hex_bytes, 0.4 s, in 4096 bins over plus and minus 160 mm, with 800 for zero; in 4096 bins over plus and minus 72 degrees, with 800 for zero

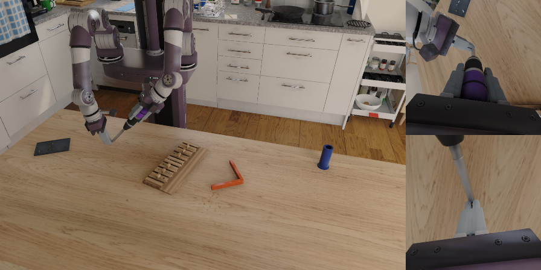R -407 788 1058, 25 97 2, 11 -1 -99, 1. L -276 678 1072, -70 71 -8, 63 66 41, 36. Base. Camera 876, 0 58 81, 100 0 0

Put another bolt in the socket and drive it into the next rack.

800800800800800800FEF7FA8017F98007FD98BBA2800800800
